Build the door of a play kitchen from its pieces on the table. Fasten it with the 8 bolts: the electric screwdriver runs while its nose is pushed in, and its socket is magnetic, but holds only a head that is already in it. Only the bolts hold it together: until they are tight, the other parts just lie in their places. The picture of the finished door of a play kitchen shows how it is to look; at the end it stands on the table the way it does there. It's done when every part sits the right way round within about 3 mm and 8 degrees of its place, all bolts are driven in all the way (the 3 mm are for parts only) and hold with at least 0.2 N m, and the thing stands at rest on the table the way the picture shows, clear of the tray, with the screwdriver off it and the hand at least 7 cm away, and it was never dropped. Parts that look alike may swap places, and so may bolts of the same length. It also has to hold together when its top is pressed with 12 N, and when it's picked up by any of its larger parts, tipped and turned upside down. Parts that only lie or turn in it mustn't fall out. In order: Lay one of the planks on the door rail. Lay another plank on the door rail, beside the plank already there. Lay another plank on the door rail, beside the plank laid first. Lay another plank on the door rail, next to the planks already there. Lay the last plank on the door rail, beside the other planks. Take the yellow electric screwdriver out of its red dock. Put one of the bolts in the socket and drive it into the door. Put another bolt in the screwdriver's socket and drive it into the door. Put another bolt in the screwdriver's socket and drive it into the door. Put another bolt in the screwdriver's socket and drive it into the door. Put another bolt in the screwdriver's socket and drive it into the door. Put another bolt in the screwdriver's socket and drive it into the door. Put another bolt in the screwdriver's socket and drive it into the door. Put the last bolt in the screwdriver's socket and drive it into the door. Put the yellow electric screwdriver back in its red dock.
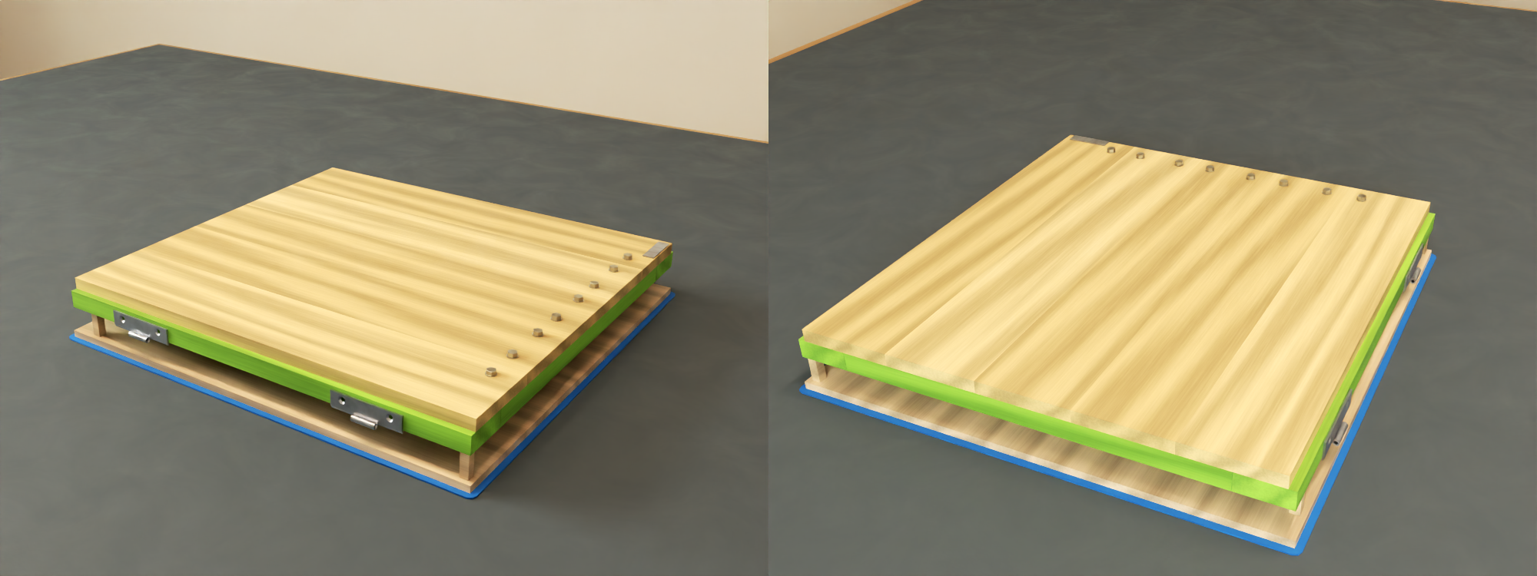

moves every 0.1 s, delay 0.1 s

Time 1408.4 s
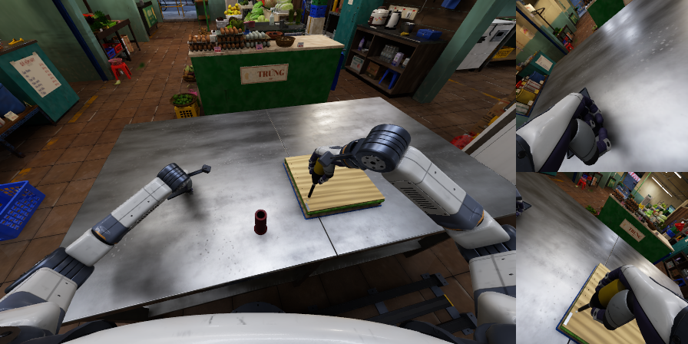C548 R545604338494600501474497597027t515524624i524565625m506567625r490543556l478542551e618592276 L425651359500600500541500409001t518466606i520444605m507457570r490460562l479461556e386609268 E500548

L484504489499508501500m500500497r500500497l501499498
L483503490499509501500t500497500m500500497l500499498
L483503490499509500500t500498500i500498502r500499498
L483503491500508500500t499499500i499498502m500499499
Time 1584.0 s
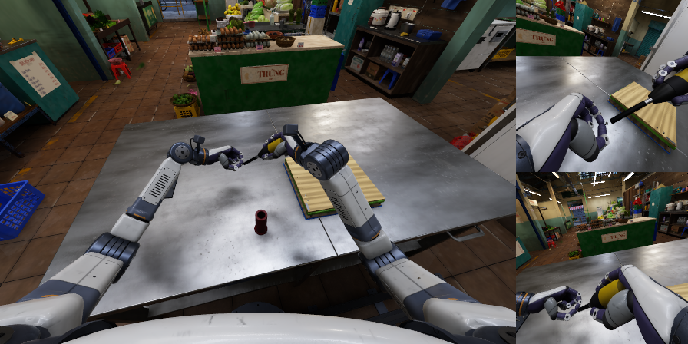C548 R505595356431567526523487596027t516524624i523565625m506567625r490543556l478542551e580622279 L484621364577558472466501406000t518460606i519447607m507455564r490458558l478459552e407616281 E500548

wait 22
Rt503530490
hold
hold
hold
hold
hold
hold
hold
hold
hold
hold
hold
hold
hold
hold
hold
hold
hold
hold
hold
Rt504530490
hold
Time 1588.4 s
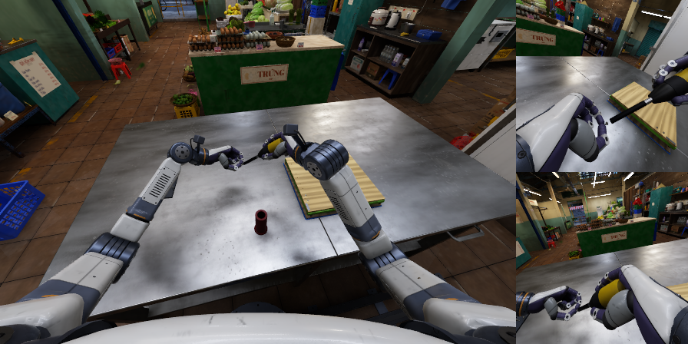C548 R505595356431567526523487596027t516524624i524565625m506567625r490543556l478542551e580622279 L484621364577558472466501406000t518460606i519447607m507455564r490458558l478459552e407616281 E500548

hold
hold
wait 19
L500499500500500501500
L500497499500498507500
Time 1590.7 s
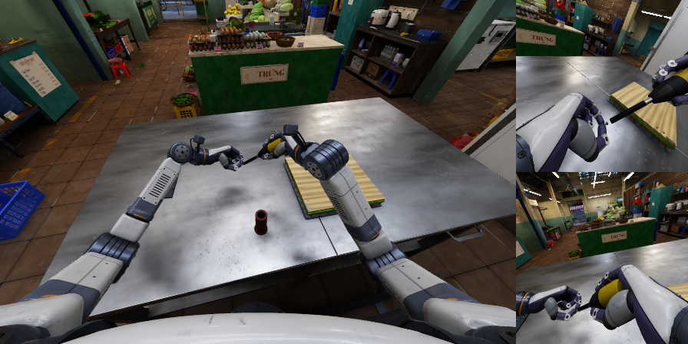C548 R505595356431567526523487596027t516524624i524565625m506567625r490543556l478542551e580622279 L484621364577558472466501406000t518460606i519447607m507455564r490458558l478459552e407615281 E500548

L500496499500496512500
L501497499500496509500
L501498499
L502498499
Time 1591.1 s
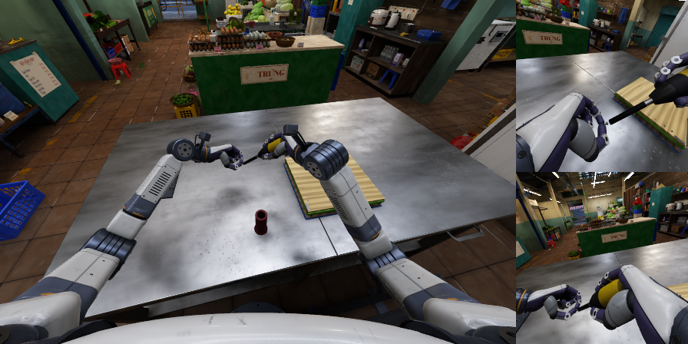C548 R505595356431567526523487596027t516524624i524565625m506567625r490543556l478542551e580622279 L484620364571566476470497405000t518460606i519447607m507455564r490458558l478459552e405613283 E500548

hold
L502498499
Rt503530489 L501498498
L501498497
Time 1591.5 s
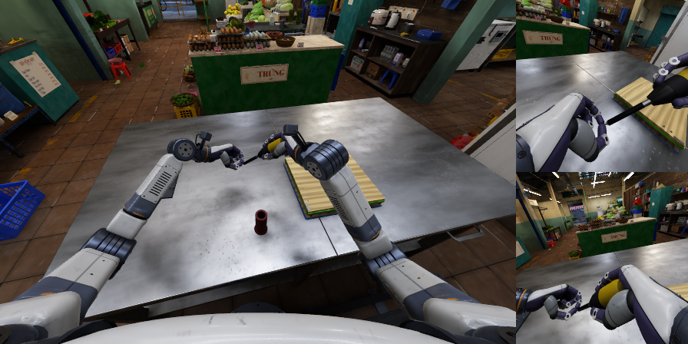C548 R505595356431567526523487596027t516524624i525565625m506567625r490543556l478542551e580622279 L484619364571566476470497405000t518460606i519447607m507455564r490458558l478459552e406613283 E500548

L501499496
L502498498
L503498501
L504498504
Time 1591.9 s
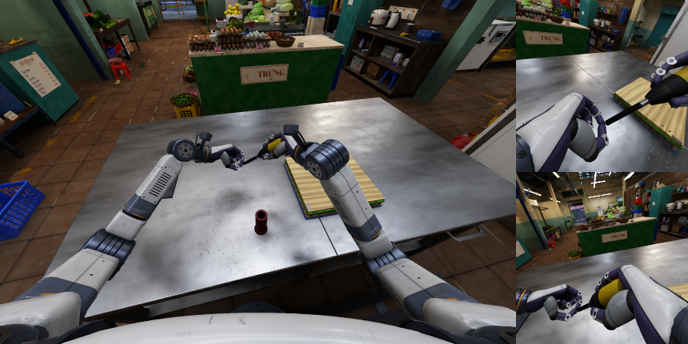C548 R506595356430567525523487597027t516524624i525565625m506567625r490543556l478542551e580622279 L485619363571566476470497405000t518460606i519447607m507455564r490458558l478459552e406613283 E500548

L503499503
Rt503529490 L502499500
Ri497487496 L501499497t501497499
L500499495
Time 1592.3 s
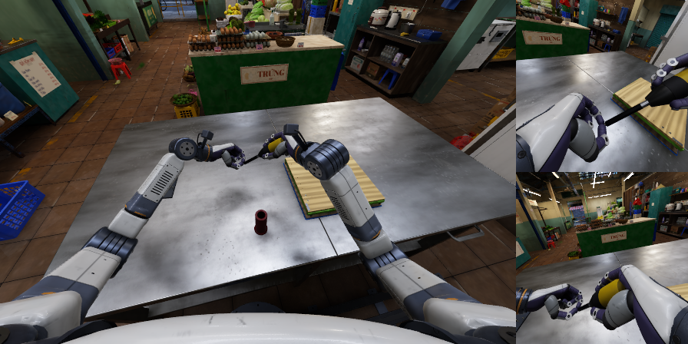C548 R506594356431567526523487596027t516524624i524565625m506567625r490543556l478542551e580622279 L485619364571567476470497405000t518460606i519447607m507455564r490458558l478459552e406613283 E500548

R499500500500500501500 L500499495
L501499499
Ri498488497 L502500502
L503500503
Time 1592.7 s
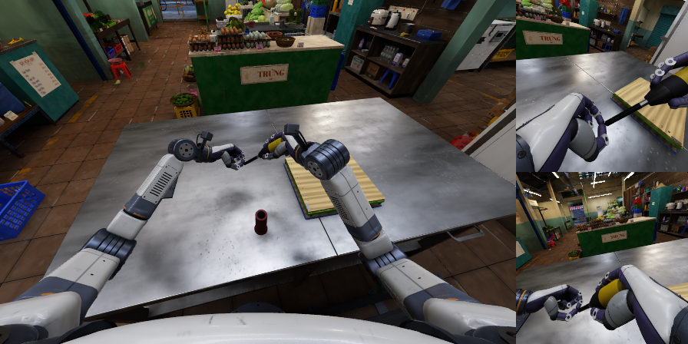C548 R506594356430567526523487596027t516524624i523565625m506566625r490543556l478542551e580622279 L485619363571566476470497405000t518460606i519447607m507455564r490458558l478459552e406613283 E500548

L503499503
L502499500
L501499497
L499499495
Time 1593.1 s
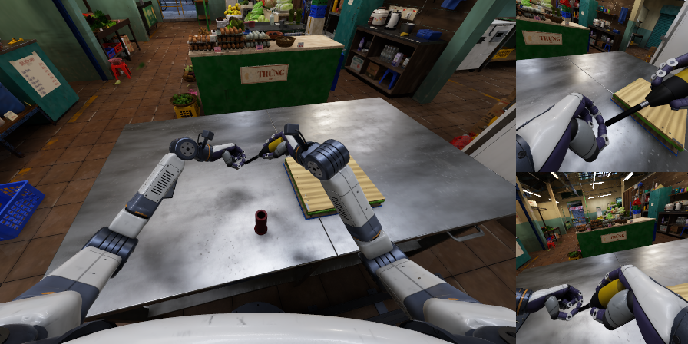C548 R506594356431567526524487596027t516524624i523565626m506567625r490543556l478542551e580622279 L486619364571566476470497405000t518460606i519447607m507455564r490458558l478459552e406613283 E500548

Ri499488496 L499499494
Rt503530490
hold
L501499499
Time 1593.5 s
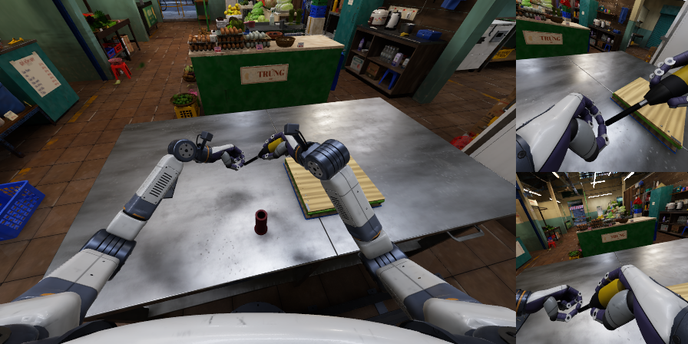C548 R506594356430567525523487597027t515524624i524565625m506566625r490543556l478542551e580622279 L485619362571566476470497405000t518460606i519446607m507455564r490458558l478459552e405613282 E500548

hold
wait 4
Le504503499
hold
hold
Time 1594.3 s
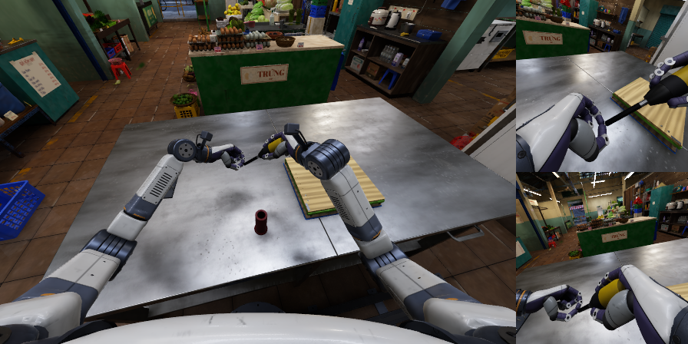C548 R506594356430567525523487597027t515524624i524565625m506566625r490543556l478542551e580622279 L485619363571566476470497405000t518460606i519446607m507455564r490458558l478459552e406614282 E500548

hold
R499500500
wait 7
Lt501497498
hold
hold
hold
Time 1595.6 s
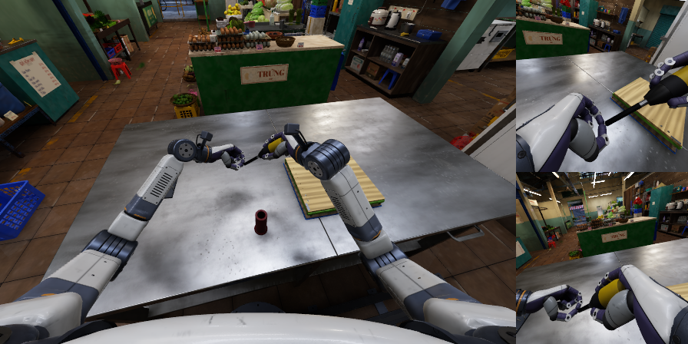C548 R506594356430567525523487597027t515524624i524565625m506566625r490543556l478542551e580622279 L485619363571566476470497405000t518460606i519447607m507455564r490458558l478459552e406614282 E500548

hold
hold
Li501503498
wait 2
Li500504498
hold
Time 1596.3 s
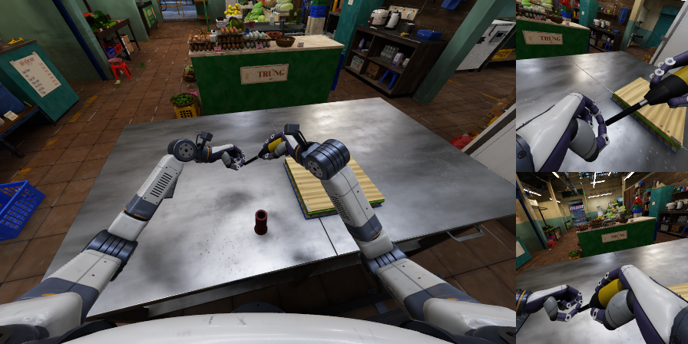C548 R506594356430567525523487597027t515524624i524565625m506566625r490543556l478542551e580622279 L485619363571566476470497405000t518460606i520446607m507455564r490458558l478459552e406614282 E500548

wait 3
Rt504530490
hold
Lt501496498i501505498m500500501
L502500501t501492496i501508496
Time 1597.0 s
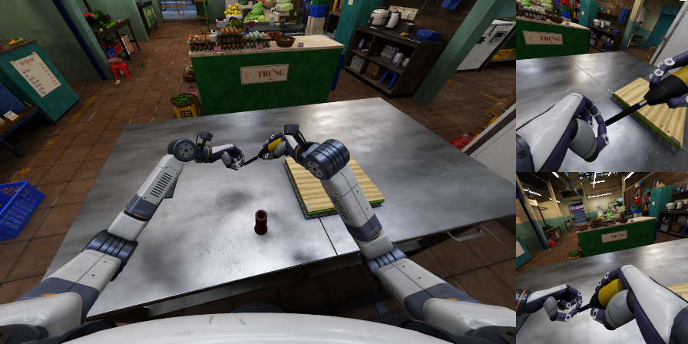C548 R506595356430567525523487597027t516524624i524565625m506566625r490543556l478542551e580622279 L485619362571566476470497405000t518460606i519446607m507455564r490458558l478459552e406614282 E500548

L502499503t502490494i502510494m500500499
L503498501r500499499l500500499
L504497499500500501500t502489494
L505496498500500502500r500499499
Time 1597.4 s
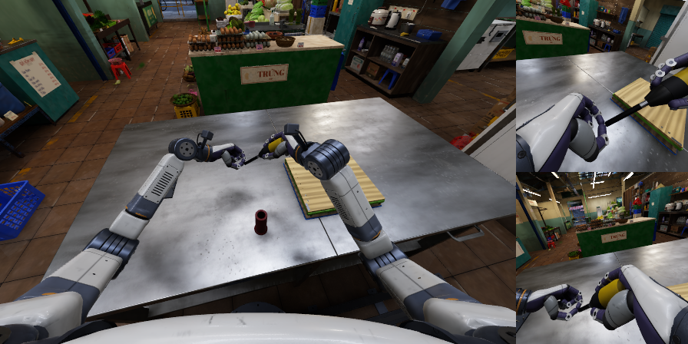C548 R506594356431567526523487596027t516524624i524565625m506566625r490543556l478542551e580622279 L486618363570567476470497405000t518460606i520447607m507455563r490457557l478459551e407614283 E500548

L505496498499499502500
L504497498499499503500
hold
L502498498501501499500m500500499
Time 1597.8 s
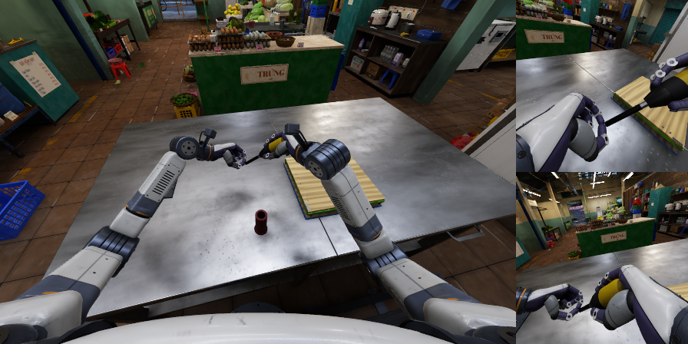C548 R506594356431567526523487596027t515524624i524565625m506566625r490543556l478542551e580622279 L486618363568569476472495404000t518459607i520447607m507455563r490457557l478459551e407613284 E500548

L502499499501502496500r500500499
L502499499l500499500
Lt502489493
hold
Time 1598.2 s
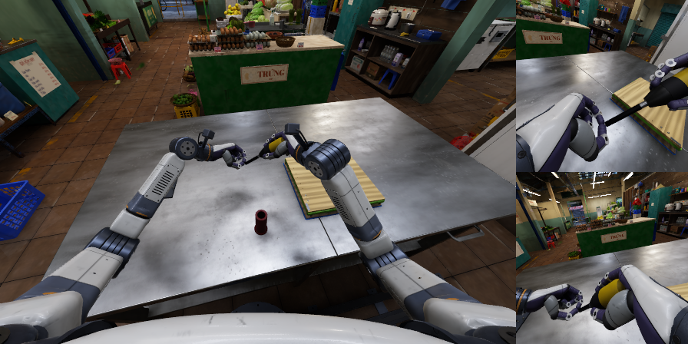C548 R506594356431567526523487596027t515524624i524565625m506566625r490543556l478542551e580622279 L486618363570567475470496405000t518459607i520447607m507455562r490457556l478458551e407614284 E500548

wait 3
Li501509495
hold
L503498498
L504497498501501499500
L503498498
L502500498
L501500499
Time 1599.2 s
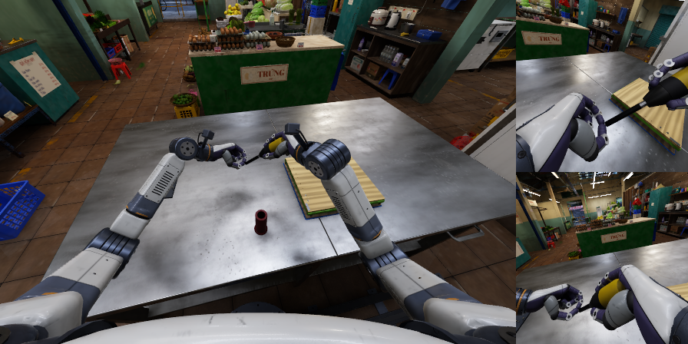C548 R506594356431567526523487596027t515524624i524565625m506566625r490543556l478542551e580622279 L486618363571566475470497405000t518459607i520447607m507455562r490457556l478458551e407614283 E500548

hold
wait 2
Lt503489492
hold
hold
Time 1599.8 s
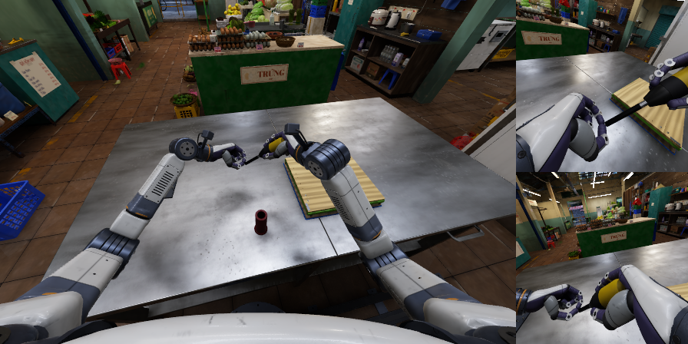C548 R506594356431567526523487596027t515524624i524565625m506566625r490543556l478542551e580622279 L486618363571566475470497405000t518459607i520447607m507455562r490457556l478458551e407614283 E500548

hold
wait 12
Li501509496
Lt503488492
hold
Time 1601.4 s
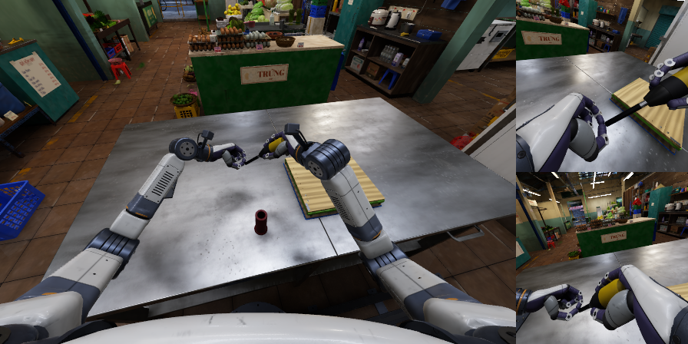C548 R506594356431567526523487596027t515524624i524565625m506566625r490543556l478542551e580622279 L486618363571566475470497405000t518459607i520447607m507455562r490457556l478458551e407614283 E500548

hold
Rt505530490
hold
hold
hold
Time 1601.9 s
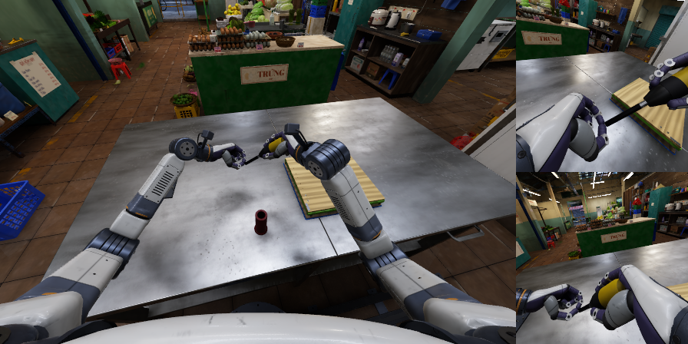C548 R506594356431567526523487596027t516524624i524565625m506566625r490543556l478542551e580622279 L486618363571566475470497405000t518459607i520447607m507455562r490457556l478458551e407614283 E500548

hold
Lt503488491
hold
Rt504530490
Li501508496
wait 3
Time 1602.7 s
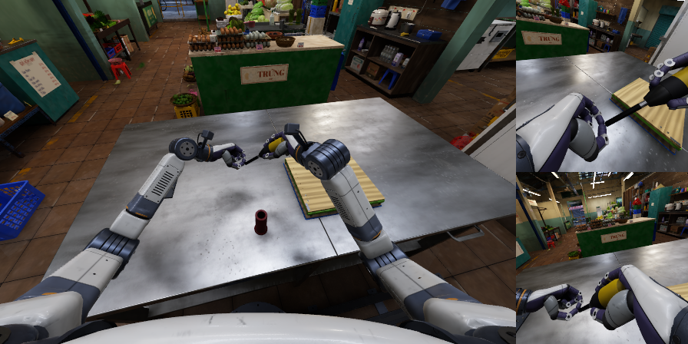C548 R506594356431567526523487596027t516524624i524565625m506566625r490543556l478542551e580622279 L486618363571566475470497405000t518459607i519447607m507455562r490457556l478458551e407614283 E500548

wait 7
Rt503530490
hold
hold
hold
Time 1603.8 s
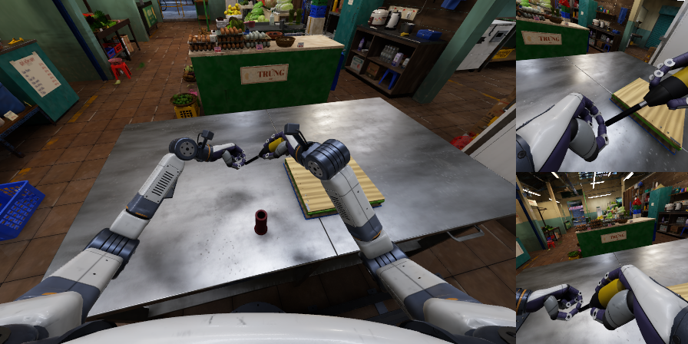C548 R506594356431567526523487596027t515524624i524565625m506566625r490543556l478542551e580622279 L486618363571566475470497405000t518459607i519447607m507455562r490457556l478458551e407614283 E500548

hold
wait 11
Li501507496
Rt504530490
hold
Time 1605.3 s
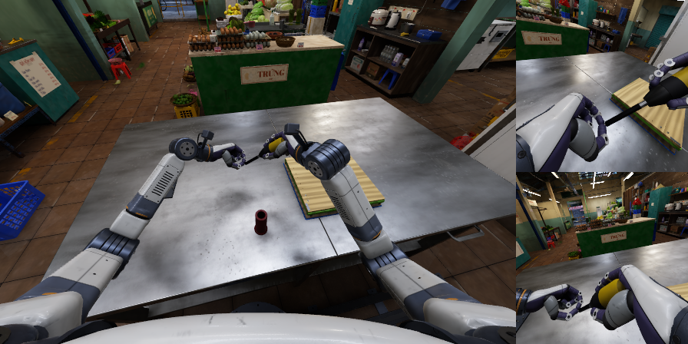C548 R506594356431567526523487596027t515524624i524565625m506566625r490543556l478542551e580622279 L486618363571566475470497405000t518459607i519447607m507455562r490457556l478458551e407614283 E500548

hold
hold
hold
Lt504488491
hold
Li501508497
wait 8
Lt503488491
hold
hold
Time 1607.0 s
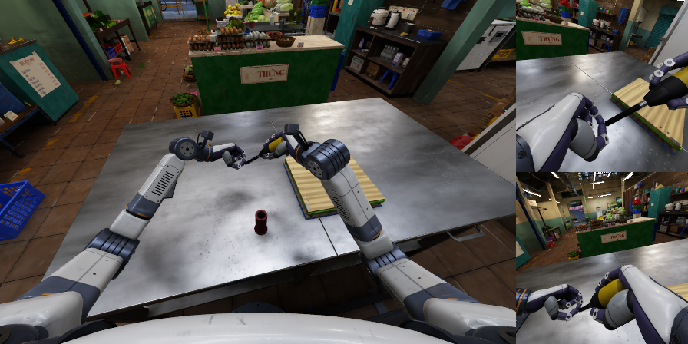C548 R506594356431567526523487596027t515524624i524565625m506566625r490543556l478542551e580622279 L486618363571566475470497405000t518459606i519446608m507455562r490457556l478458551e407614283 E500548

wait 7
Rt505530490
hold
Li502508496
hold
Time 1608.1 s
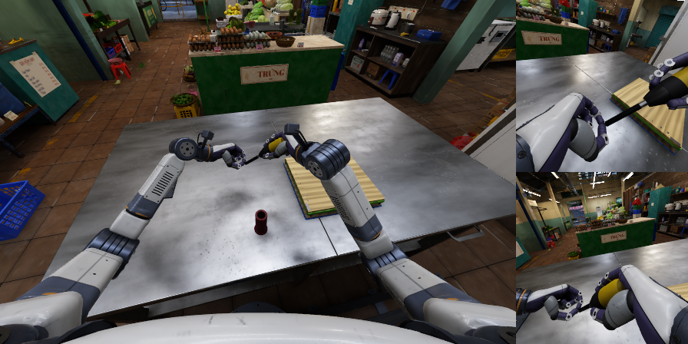C548 R506594356431567526523487596027t516524624i524565625m506566625r490543556l478542551e580622279 L486618363571566475470497405000t518459606i519446608m507455562r490457556l478458551e407614283 E500548

hold
Rm499488496 Lt503489493i500510494
hold
Rt503530490 Lt500494498i499508495m500500501
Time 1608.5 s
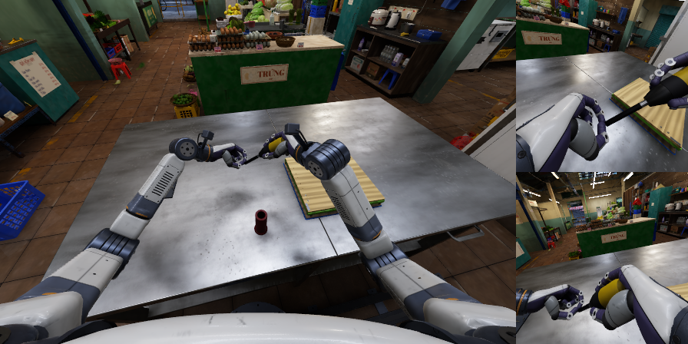C548 R506594356430567526523487596027t517524624i524565625m505566625r490543556l478542551e580622279 L486618363571566475470497405000t519457604i522447608m507455562r490457556l478458551e407614283 E500548

Lt499496498i498507496m500500502r500500501l501501501
Lt500494497i499507496
Lr500501502
Rt502530490 L502499498i501507496m500500501
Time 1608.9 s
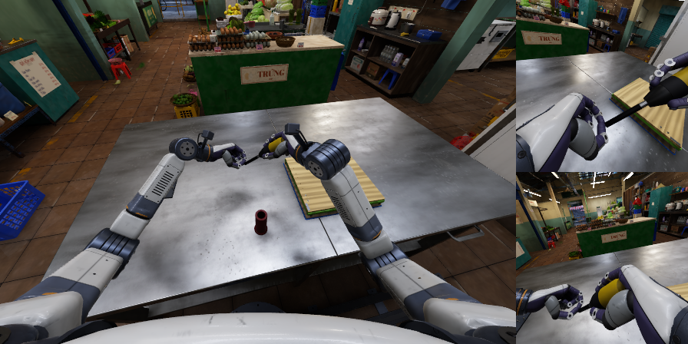C548 R506594356430567526523487596027t517524624i524565625m505566625r490543556l478542551e580622279 L486618363571566475470497405000t518456605i520448607m507455564r490457557l478459552e407614283 E500548

Rm501489496 L502498498t501493496
Lr499500500
Ri498489497 Lt499496498i497503498l500500501
L503499498m500501501r500500501
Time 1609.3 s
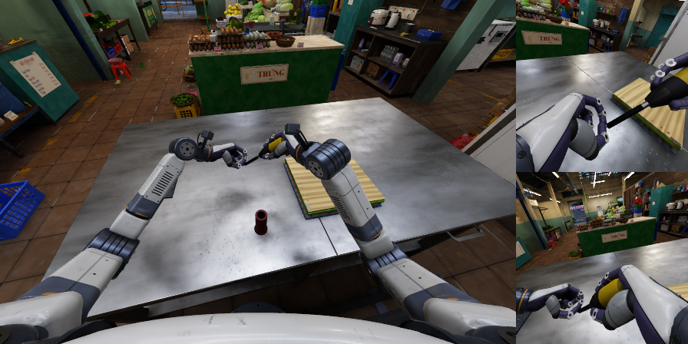C548 R506594356430567525523487597027t516523624i524565625m506566625r490543556l478542551e580622279 L486618363571566475470497405000t518457606i523449607m507455565r490458558l478459552e407614283 E500548

L503498498t499497499i497502499m500501502l500501502
Li500504498m500501502r500501502
L502499498t502497498m500500502r500501502l501501502
hold
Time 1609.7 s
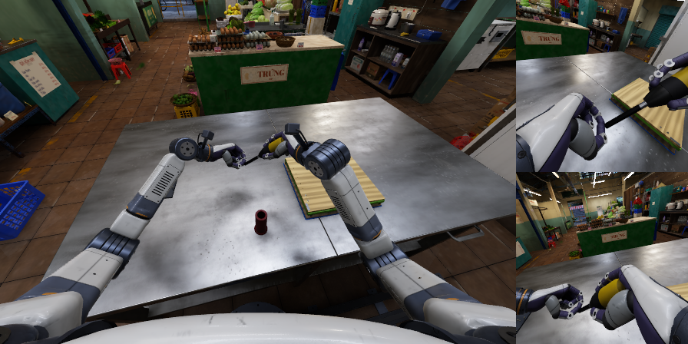C548 R506594356430567525523487597027t516523624i524565625m506566625r490543556l478542551e580622279 L486618363571566475470497405000t516456606i519448608m507456567r490459560l479460555e407614283 E500548

Lt502496497i501506497
Lt502495497r500500499l500499499
Li501507496m500500499
Rt502530490 Lt502494496r500499498
Lt502493496i501508496m500500498l500500499
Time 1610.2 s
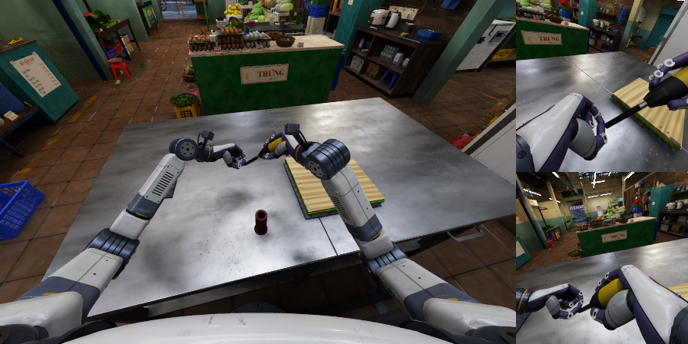C548 R506594356430567525523487597027t516523624i524565625m506566625r490543556l478542551e580622279 L486618363571566475470497405000t516457606i519448608m507456567r490459560l478459554e407614283 E500548

Li502508495
Lt503492495i502509495r500500499l500500499
Lt503491494i502510494m500499499r500500498
Lm500499498r500499498l500499499
Lt503490493i502511493l500499499
Lm500500498
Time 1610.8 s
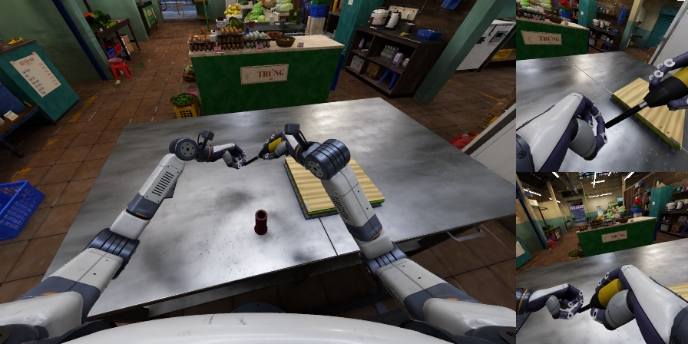C548 R506594356430567525523487597027t515523624i524565625m506566625r490543556l478542551e580622279 L486618363571566475470497405000t517457606i520448608m507455564r490457557l478459552e407614283 E500548

Lr500500499l501500499
hold
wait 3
L503498498500500501500
L504497498
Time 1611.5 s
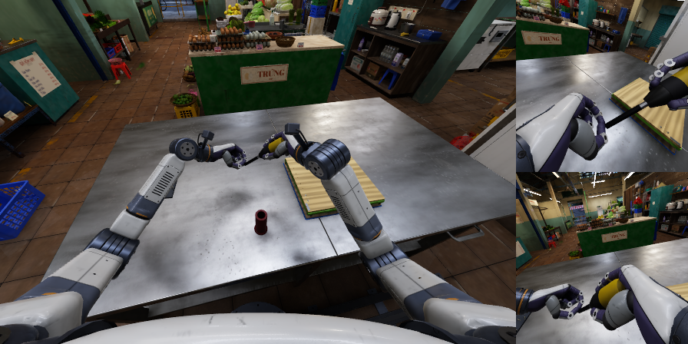C548 R506594356430567525523487597027t515523624i524565625m506566625r490543556l478542551e580622279 L486618363571566475470497405000t517457606i520448608m507455563r490457556l478458551e407614283 E500548

L504496498500499502500
L504496497499499502500
L503496497499498504500
L502496498499497505500
